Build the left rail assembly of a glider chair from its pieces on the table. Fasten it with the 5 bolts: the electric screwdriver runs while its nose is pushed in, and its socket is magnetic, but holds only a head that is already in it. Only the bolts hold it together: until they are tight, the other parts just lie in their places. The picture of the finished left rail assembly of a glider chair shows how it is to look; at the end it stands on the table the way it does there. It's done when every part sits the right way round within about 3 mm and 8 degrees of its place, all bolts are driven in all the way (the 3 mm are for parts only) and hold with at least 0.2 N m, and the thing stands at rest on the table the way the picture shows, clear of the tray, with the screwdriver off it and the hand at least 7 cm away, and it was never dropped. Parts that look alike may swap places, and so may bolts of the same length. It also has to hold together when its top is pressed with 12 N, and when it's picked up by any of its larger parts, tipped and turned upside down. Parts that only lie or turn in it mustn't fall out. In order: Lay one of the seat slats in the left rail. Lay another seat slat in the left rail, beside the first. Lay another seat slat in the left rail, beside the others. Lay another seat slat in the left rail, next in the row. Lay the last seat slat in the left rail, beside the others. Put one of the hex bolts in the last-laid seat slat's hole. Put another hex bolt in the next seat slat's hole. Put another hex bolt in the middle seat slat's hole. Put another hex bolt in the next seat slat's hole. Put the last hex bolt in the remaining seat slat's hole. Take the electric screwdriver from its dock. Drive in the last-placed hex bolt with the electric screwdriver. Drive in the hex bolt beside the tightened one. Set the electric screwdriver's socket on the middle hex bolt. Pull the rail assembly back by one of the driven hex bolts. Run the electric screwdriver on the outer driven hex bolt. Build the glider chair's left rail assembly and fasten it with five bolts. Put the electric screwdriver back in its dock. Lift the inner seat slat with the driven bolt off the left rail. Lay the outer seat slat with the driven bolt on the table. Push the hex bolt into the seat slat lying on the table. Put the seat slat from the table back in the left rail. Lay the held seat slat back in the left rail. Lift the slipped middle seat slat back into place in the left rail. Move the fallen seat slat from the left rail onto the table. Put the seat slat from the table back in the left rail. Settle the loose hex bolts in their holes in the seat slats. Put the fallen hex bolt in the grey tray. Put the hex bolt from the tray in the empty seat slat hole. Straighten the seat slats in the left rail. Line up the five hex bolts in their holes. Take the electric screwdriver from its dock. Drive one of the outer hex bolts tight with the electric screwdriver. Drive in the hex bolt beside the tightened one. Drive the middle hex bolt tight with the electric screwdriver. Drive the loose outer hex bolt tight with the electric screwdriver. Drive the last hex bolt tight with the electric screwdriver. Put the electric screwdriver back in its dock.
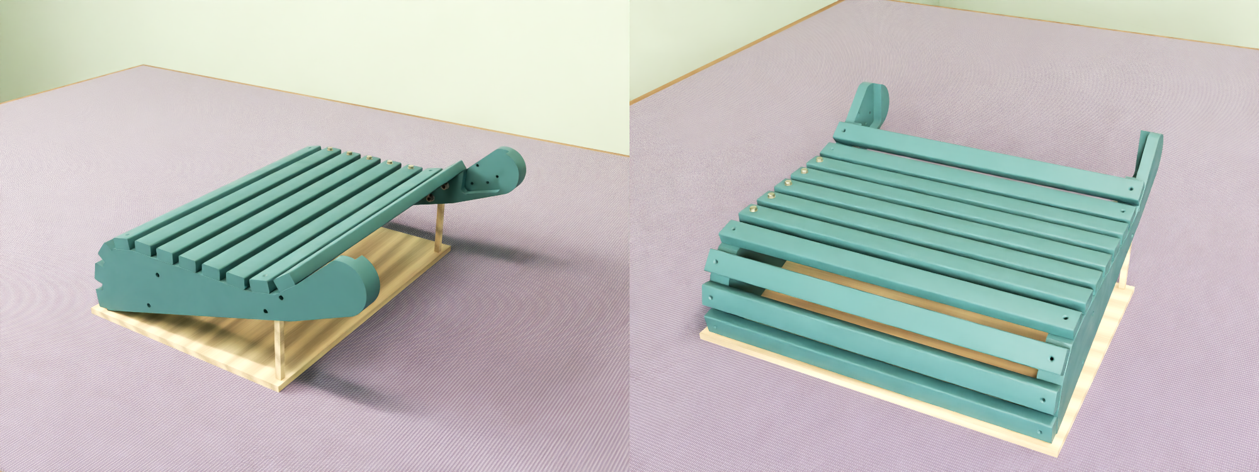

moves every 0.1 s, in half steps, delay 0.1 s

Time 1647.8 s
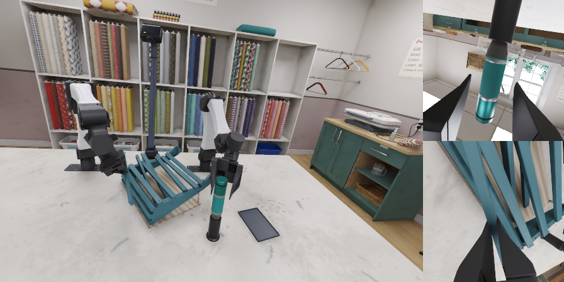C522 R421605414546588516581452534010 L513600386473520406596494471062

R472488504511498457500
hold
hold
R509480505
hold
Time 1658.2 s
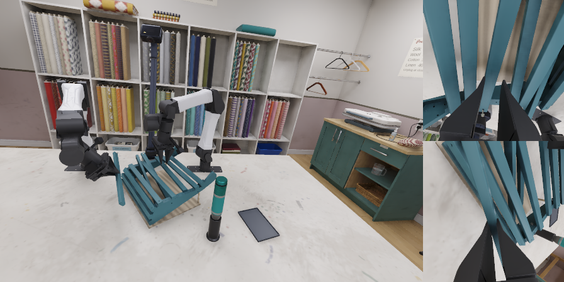C522 R415606414560577522571436529010 L449611451481598511415490448024

hold
hold
hold
hold
hold
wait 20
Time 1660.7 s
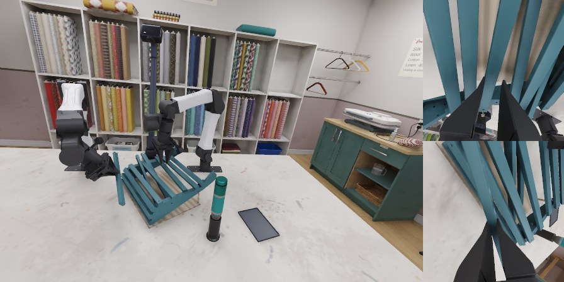C522 R415606414560577522571436529010 L449611451481598511415490448024

hold
hold
hold
hold
hold
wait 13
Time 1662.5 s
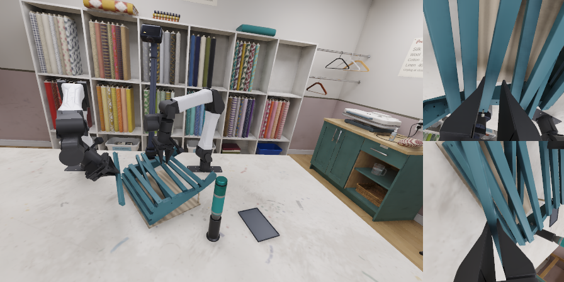C522 R415606414560577522571436529010 L449611451481598511415490448024

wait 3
L507510504
L502512501504500495500
L498514499
L499518498504500493500
L499520498507500492500
L499520498507500492500
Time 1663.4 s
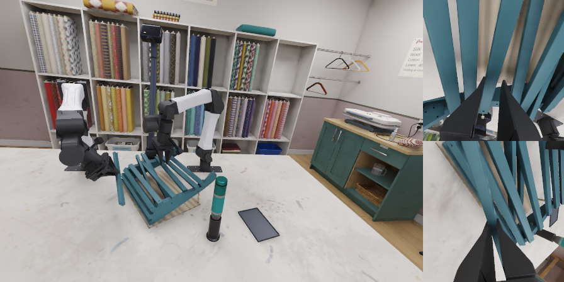C522 R415606414560577522571436529010 L449612451483598512415492447024

L500520500507500492500
L500520500505500491500
L500516500504500493500
hold
hold
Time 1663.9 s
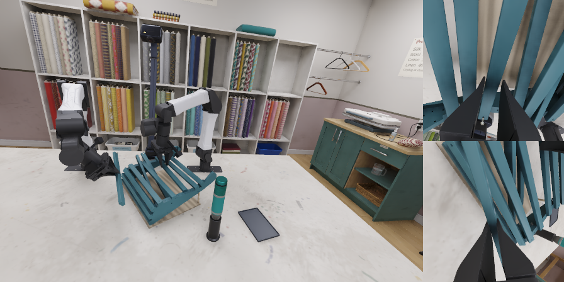C522 R415606414560577522571436529010 L449615451487598515415497447024

hold
hold
hold
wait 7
L499504498501500498476
hold
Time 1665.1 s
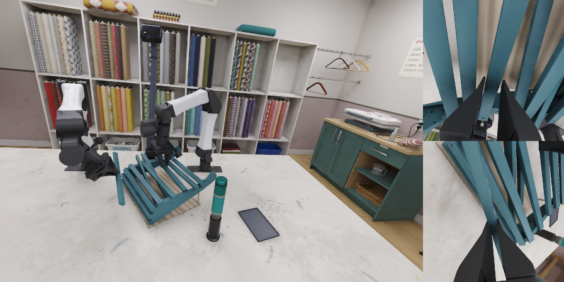C522 R415606414560577522571436529010 L449615451487598516415497447024

L499500498500500500500
hold
hold
hold
hold
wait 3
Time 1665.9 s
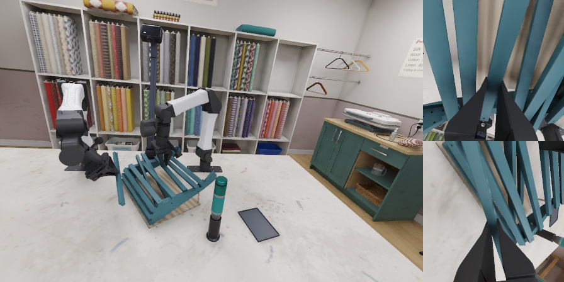C522 R415606414560577522571436529010 L449615451487598516415497447018

hold
hold
hold
hold
hold
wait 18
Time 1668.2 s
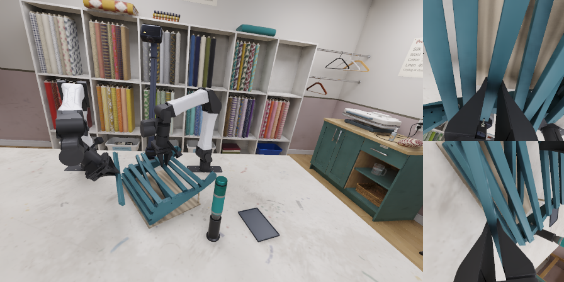C522 R415606414560577522571436529010 L449615451487598516415497447018

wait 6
L498498499
L497488497498500501500
L497478497497500503500
L497468495
L498460493496498505500
L498456491496494505500
L500462492498490506500
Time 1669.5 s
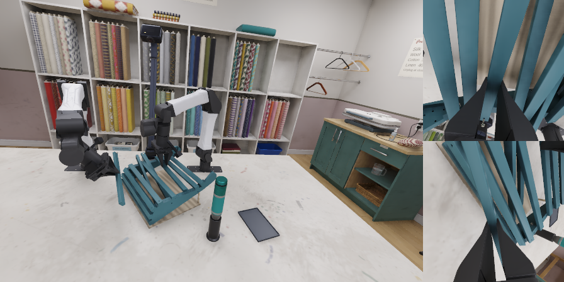C522 R415606414560577522571436529010 L449614451487598516415498447018

L503472490498488506500
L505480491500486506500
L505486491500484506500
L505488491500484506500
L507490492500484506500
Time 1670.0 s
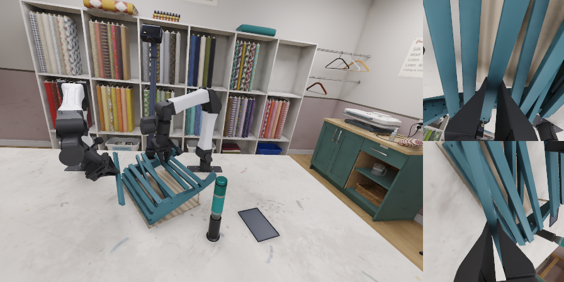C522 R415606414560577522571436529010 L450612449486598515417497444018

L506492493501484504500
L506494493501486504500
L506494495501488504500
hold
L503494497499492504500
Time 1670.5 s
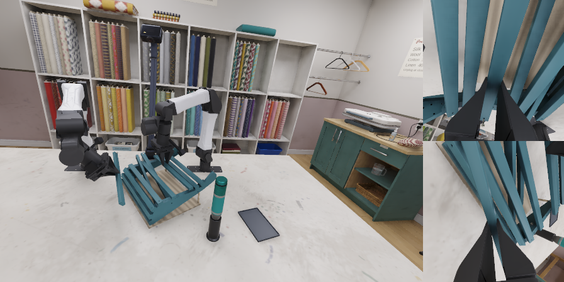C522 R415606414560577522571436529010 L451612449485598516421498439018

hold
hold
hold
hold
hold
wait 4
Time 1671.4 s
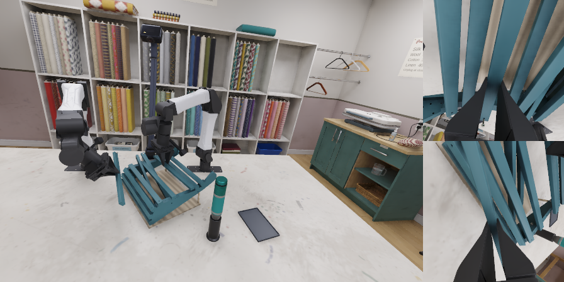C522 R415606414560577522571436529010 L451612448485598516422498437018

hold
hold
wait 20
L499498498499498502500
L499502498502502501500
L497504497
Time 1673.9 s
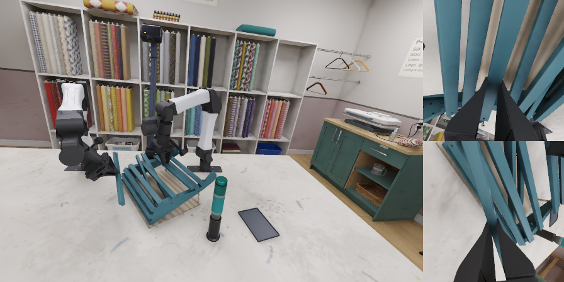C522 R415606414560577522571436529010 L451612448485598516422498437018

hold
hold
hold
hold
hold
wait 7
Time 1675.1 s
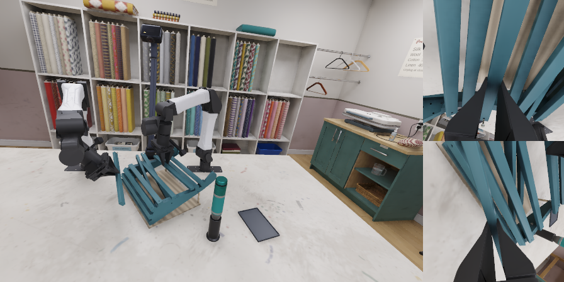C522 R415606414560577522571436529010 L451612448484597516422498437018

hold
hold
hold
hold
hold
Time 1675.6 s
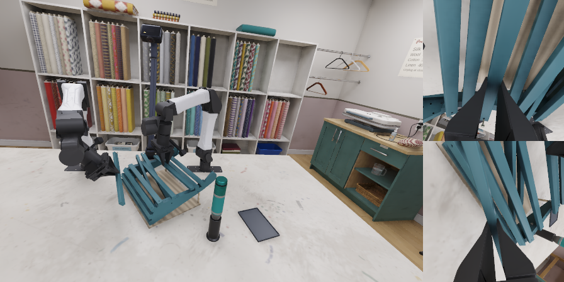C522 R415606414560577522571436529010 L451612448484597516422498437018

hold
hold
L499504498
hold
hold
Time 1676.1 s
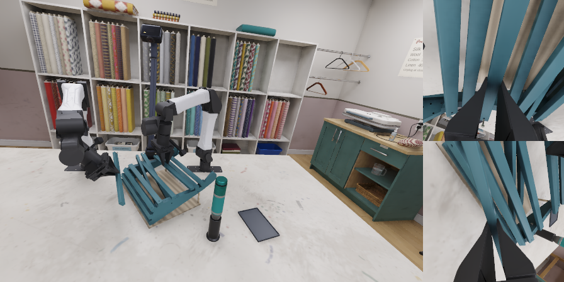C522 R415606414560577522571436529010 L451612448484597516422498437018

hold
hold
hold
hold
hold
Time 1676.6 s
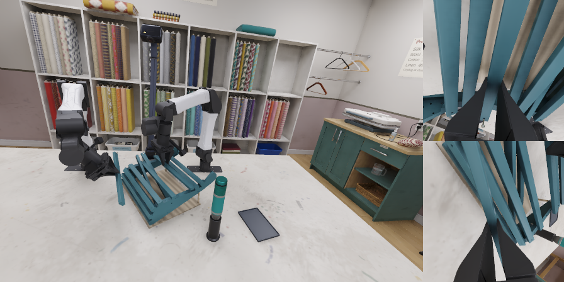C522 R415606414560577522571436529010 L451612448484597516422498437018

hold
hold
hold
L499502496500502500500
L499498496498504499500
